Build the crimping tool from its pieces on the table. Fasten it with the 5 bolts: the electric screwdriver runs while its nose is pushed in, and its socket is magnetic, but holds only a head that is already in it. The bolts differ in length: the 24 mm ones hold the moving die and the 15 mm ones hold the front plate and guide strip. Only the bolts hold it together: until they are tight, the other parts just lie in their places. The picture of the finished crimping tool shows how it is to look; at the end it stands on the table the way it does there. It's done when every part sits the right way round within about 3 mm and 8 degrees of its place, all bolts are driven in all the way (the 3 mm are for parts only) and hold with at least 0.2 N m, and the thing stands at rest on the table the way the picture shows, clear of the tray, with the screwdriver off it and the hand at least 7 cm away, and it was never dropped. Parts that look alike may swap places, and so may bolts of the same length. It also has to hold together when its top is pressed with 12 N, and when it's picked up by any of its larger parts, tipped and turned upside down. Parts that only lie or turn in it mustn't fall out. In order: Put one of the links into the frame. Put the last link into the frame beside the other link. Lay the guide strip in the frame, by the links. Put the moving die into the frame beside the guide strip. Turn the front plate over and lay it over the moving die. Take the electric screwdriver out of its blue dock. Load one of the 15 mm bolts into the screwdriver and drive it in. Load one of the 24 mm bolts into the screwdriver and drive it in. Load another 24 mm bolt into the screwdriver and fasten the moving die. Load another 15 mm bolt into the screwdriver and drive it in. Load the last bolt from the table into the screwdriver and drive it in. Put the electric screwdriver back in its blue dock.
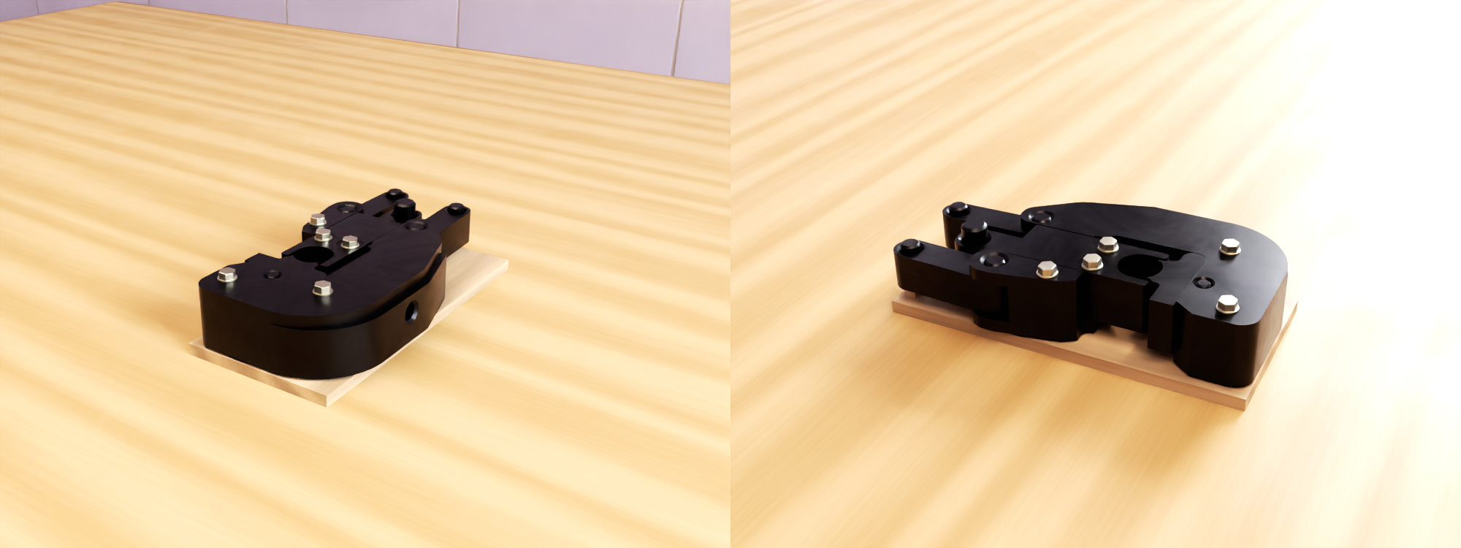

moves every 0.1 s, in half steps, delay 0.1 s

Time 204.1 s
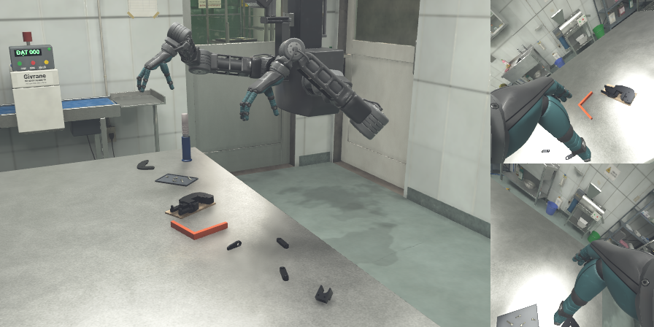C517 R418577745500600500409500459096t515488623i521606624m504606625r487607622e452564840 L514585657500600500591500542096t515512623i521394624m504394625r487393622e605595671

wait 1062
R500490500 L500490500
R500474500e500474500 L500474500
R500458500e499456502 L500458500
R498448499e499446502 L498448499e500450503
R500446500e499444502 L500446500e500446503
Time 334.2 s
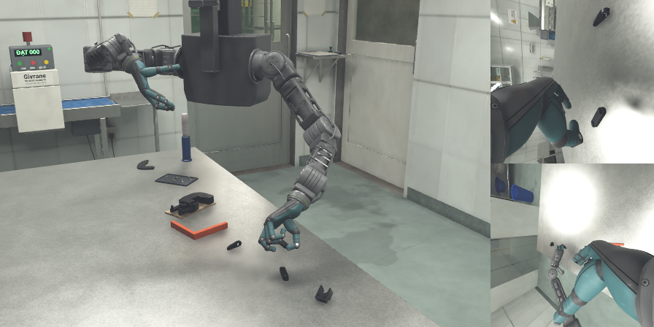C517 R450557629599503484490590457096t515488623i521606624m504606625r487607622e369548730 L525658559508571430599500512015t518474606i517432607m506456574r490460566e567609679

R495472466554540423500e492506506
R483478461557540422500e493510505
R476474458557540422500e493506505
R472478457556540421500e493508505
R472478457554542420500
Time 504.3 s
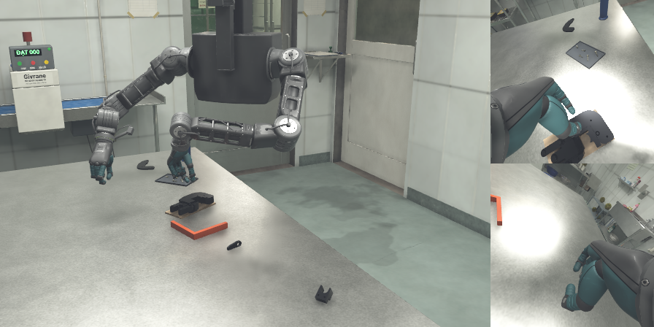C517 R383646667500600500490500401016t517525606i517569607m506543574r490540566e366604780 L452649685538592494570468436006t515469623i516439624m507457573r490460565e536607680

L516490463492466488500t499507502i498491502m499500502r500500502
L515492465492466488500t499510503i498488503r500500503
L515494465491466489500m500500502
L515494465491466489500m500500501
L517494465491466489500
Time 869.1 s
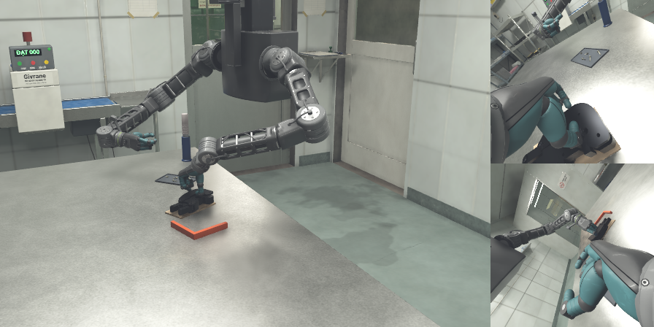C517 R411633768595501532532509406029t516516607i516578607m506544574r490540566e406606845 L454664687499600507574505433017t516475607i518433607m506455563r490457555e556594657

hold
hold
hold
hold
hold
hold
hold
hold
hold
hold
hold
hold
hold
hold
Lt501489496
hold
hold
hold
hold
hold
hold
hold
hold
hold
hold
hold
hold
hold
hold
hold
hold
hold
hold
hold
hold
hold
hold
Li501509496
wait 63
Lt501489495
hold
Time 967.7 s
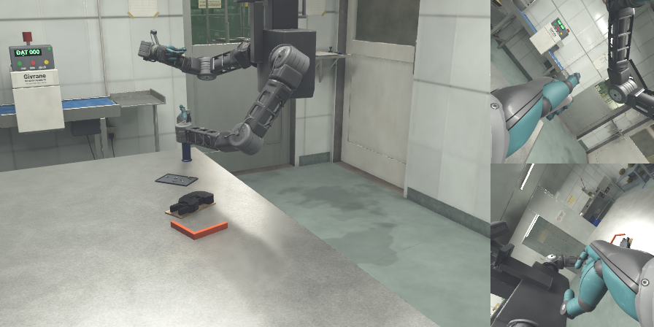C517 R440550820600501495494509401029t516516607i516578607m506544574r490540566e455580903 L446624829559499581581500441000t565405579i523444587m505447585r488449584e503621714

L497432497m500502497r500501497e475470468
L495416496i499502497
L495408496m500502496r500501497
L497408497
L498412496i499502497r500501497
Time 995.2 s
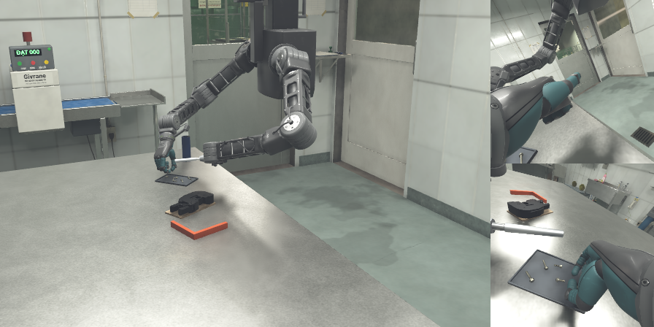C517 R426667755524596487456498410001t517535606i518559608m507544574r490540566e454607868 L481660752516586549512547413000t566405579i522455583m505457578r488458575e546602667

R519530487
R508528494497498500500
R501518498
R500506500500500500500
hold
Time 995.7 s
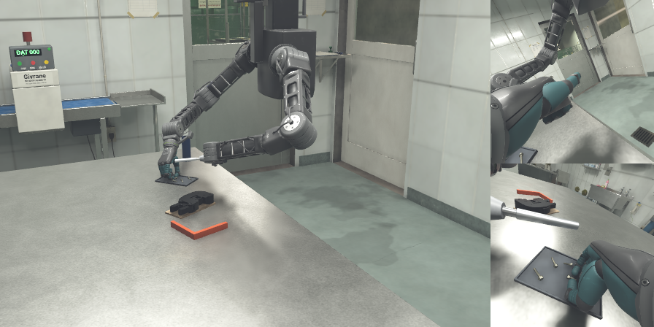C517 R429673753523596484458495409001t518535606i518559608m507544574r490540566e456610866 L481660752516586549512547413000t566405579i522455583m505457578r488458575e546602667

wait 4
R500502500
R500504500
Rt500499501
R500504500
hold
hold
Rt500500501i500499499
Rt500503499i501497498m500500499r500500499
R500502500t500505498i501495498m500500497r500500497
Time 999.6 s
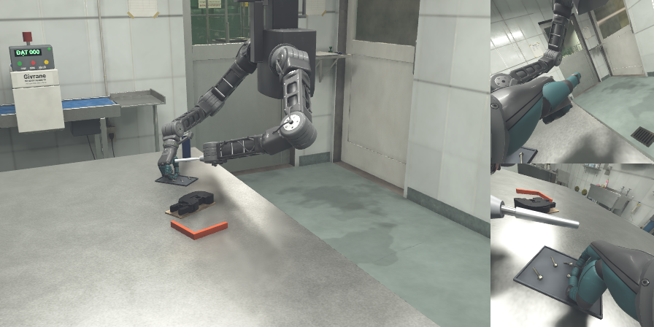C517 R429674753523596484458495409000t518540605i519554607m507545563r490543556e462616864 L481660752516586549512547413000t566405579i522455583m505457578r488458575e546602667

R493462496500494500500i501495498
R478458486499482502500i501495497
R466460478497472500500t500504498
R461464474497468500500
R460468473497466500500 L491500498
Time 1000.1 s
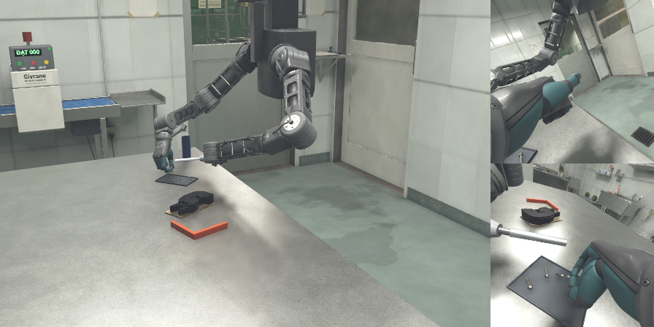C517 R424664750525596487472494404000t518540605i519554607m507545563r490543556e457612861 L481660752516586549512547413000t566405579i522455583m505457578r488458575e546602667

R460470470497466500500 L477502499
R458470472497466500500 L460504500
R460468473497468500500 L450502499499502502500
R466472478497472500500 L454500497e461512511
R475480483497480500500 L462500498
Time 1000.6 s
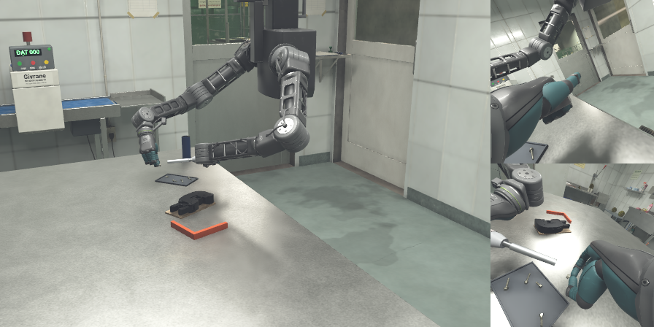C517 R413655742529596493505491401000t518540605i519554607m507545563r490543556e449601839 L471661752517586548511547412000t566405579i522455583m505457578r488458575e539606670

R488490489499488502500 L474500499499500502500
hold
hold
R500500500
hold
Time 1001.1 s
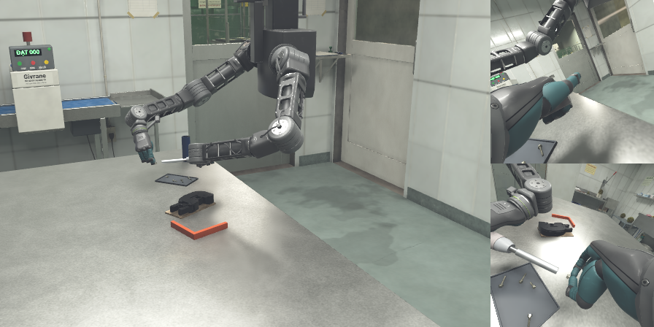C517 R411654741529596494511490401000t518540605i519554607m507545563r490543556e449598835 L468661752517586548510547412000t566405579i522455583m505457578r488458575e536607671

hold
hold
Rt501507496i502492495m500500501r500500501
Rt501511494i502489493
Rt501512494i502488492
Rr500500499
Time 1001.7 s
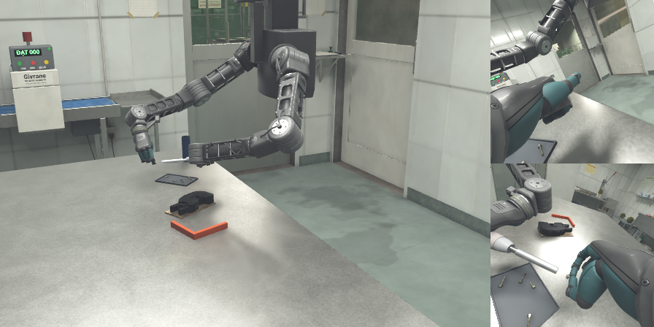C517 R411654741528596494511491401000t518540605i521553607m507545563r490543557e449598835 L468661752517586548510547412000t566405579i522455583m505457578r488458575e536606671

Rm500500499
hold
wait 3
Rt503511493
hold
hold
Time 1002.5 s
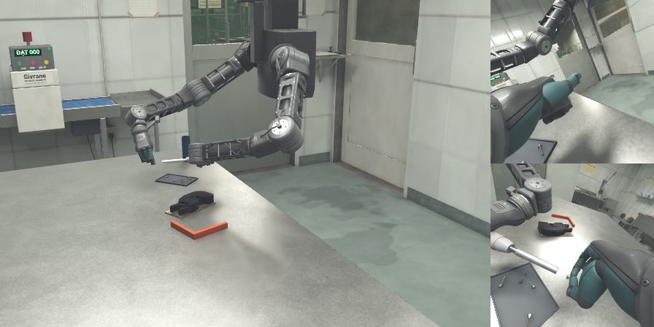C517 R411654741528596494511491401000t517541605i519554608m507545563r490543555e449598835 L468661752517586548510547412000t566405579i522455583m505457578r488458575e536606671

hold
hold
hold
hold
hold
Rt503511494
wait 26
Ri503488491
hold
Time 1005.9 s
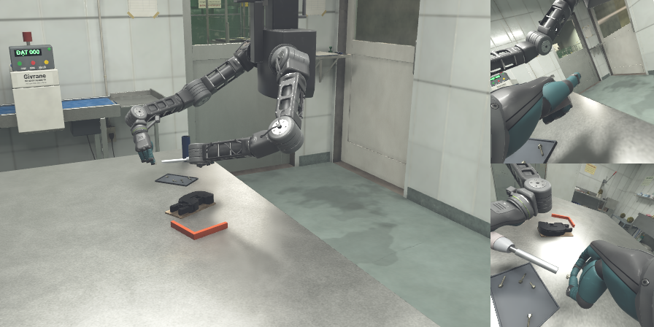C517 R411654741528596494511491401000t517541605i519554608m507545563r490543555e449598835 L468661752517586548510547412000t566405579i522455583m505457578r488458575e536606671

hold
Rt503511494
hold
hold
hold
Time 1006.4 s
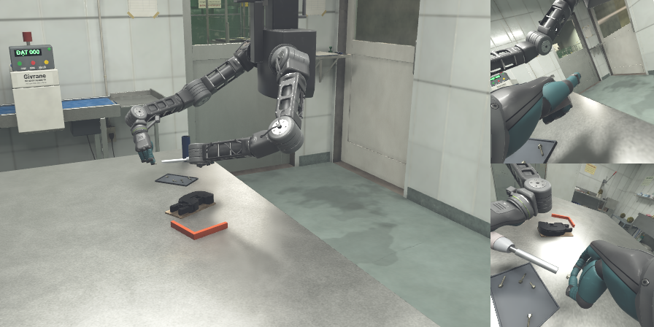C517 R411654741528596494511491401000t518541606i519554608m507545563r490543555e449598835 L468661752517586548510547412000t566405579i522455583m505457578r488458575e536606671

hold
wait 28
Rt502511495
hold
Ri503487490
hold
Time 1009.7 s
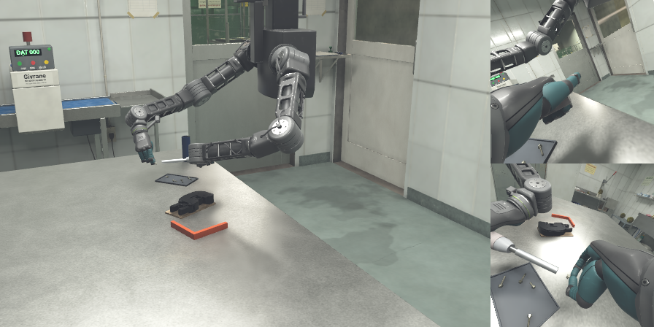C517 R411654741528596494511491401000t518541606i519554608m507545563r490543555e449598835 L468661752517586548510547412000t566405579i522455583m505457578r488458575e536606671

hold
hold
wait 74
Rt502510495
hold
hold
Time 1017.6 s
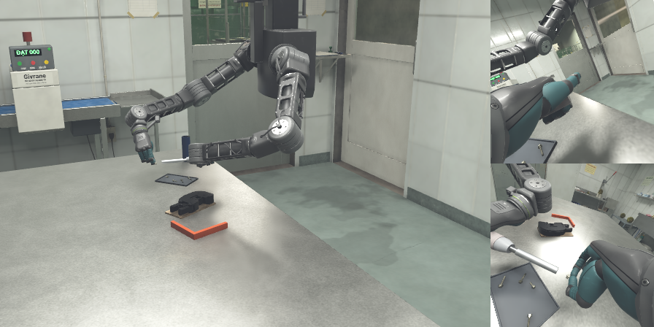C517 R411654741528596494511491401000t518541606i519554608m507545563r490543555e449598835 L468661752517586548510547412000t566405579i522455583m505457578r488458575e536606671

hold
hold
hold
hold
hold
hold
hold
hold
hold
hold
Rt501511494
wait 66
Rt500511493
hold
hold
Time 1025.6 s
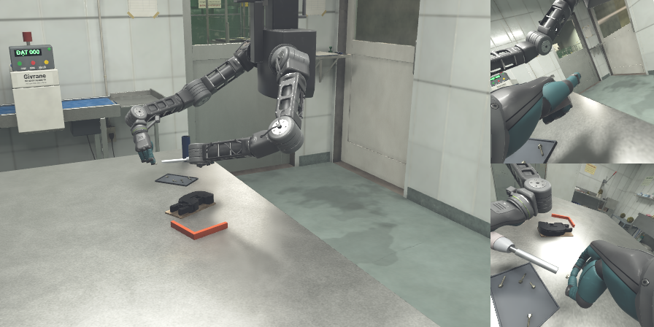C517 R411654741528596494511491401000t518540606i519553608m507545563r490543555e449598835 L468661752517586548510547412000t566405579i522455583m505457578r488458575e536606671

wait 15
L498500499
L494502498
L490504496
L487504497
L487502497
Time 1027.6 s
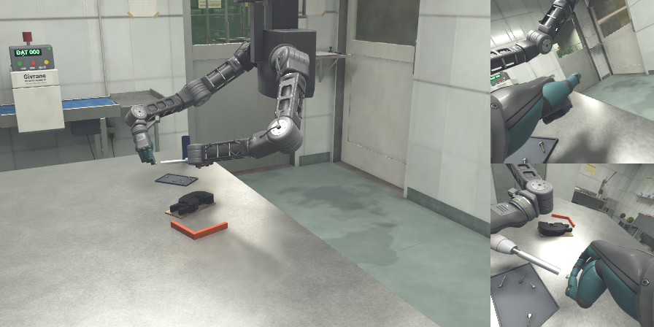C517 R411654741528596494511491401000t518540606i519553608m507545563r490543555e449598835 L467662751517586548511547412000t566405579i522455582m505457578r488458575e535607672

L489500498
L489498498
L489498498r500500497
L489500498
L491500498
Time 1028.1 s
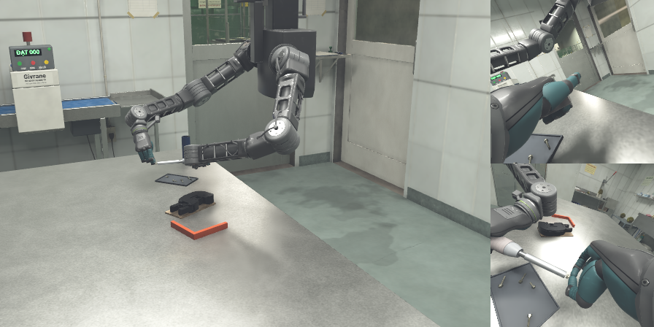C517 R411654741528596494511491401000t518540606i519553608m507545563r490543555e449598835 L464662751517586548510547412000t566405579i522455582m505457578r488458575e533608673

L493500499m500500495r500500496
L492502501
L492502501
L491500498
L491500498i500501495
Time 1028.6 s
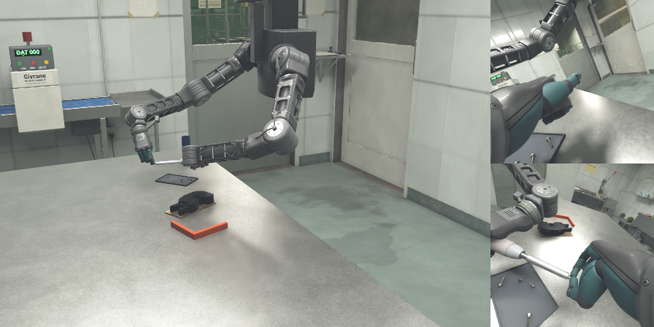C517 R410654741528596494510491401000t516540606i519553608m507545563r490543555e448598835 L462663751516586548510547412000t567406579i522455582m505458578r489459574e532609674

L490502499
L490500499
L491498498m500500495r500500497
L491498498
Rt503511494
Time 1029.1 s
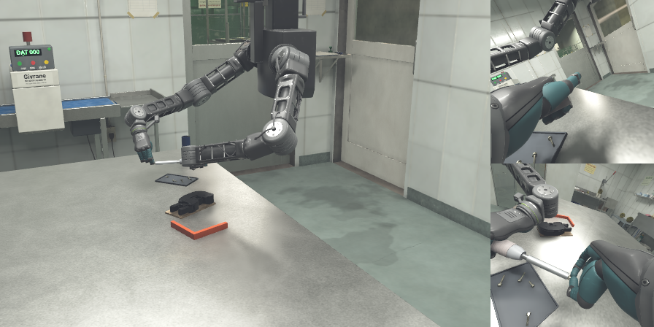C517 R410654741528596494510491401000t516541606i519553608m507545563r490543555e448598835 L461663751516586548510547412000t567406579i521456582m505458578r489459574e531609675

L491498498r500500496
L491498498
L491498498
Ri503488491 L491498498
hold
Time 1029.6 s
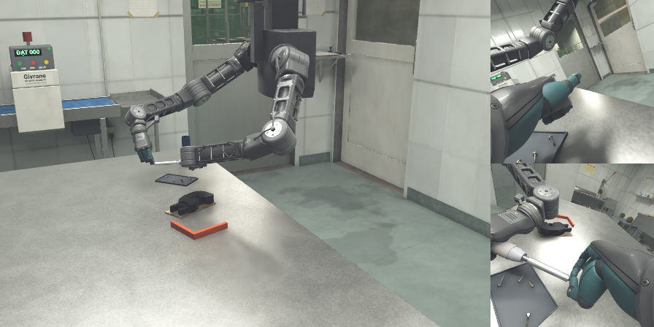C517 R410653741528596494510491401000t516540606i519554608m507545563r490543555e448598835 L460664751516586548510547412000t567406579i521456582m505458578r489459574e530609675

hold
L497496497
L501494496
L501492496
L501492496
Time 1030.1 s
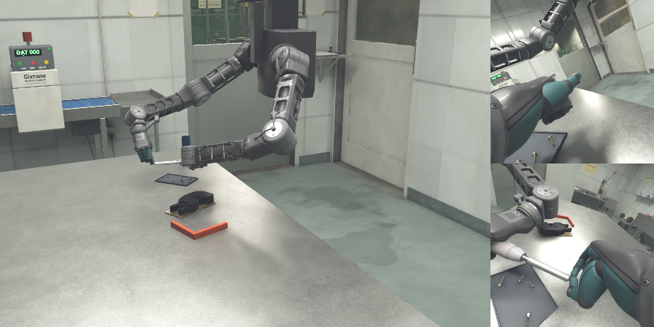C517 R410653741528596494510490401000t516540606i519554608m507545563r490543555e448598835 L461663751516586548510547412000t567406579i521456582m505458578r489459574e531609675

L500494497r500500496
hold
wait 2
Rt504511494
hold
hold
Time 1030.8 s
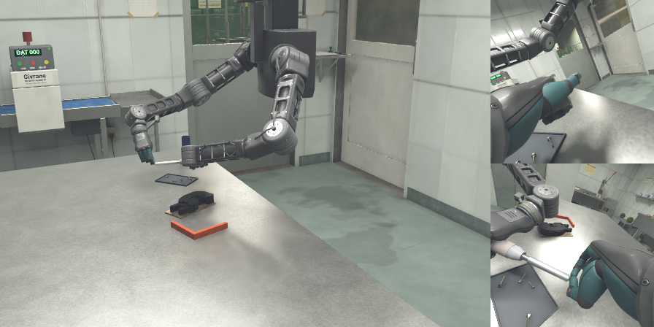C517 R411653741528596494511490401000t517540606i519553608m507545563r490543555e448598835 L462663751517586548510547412000t567406579i521456582m505458578r489459574e531609674

hold
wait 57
Rt504511494
hold
hold
hold
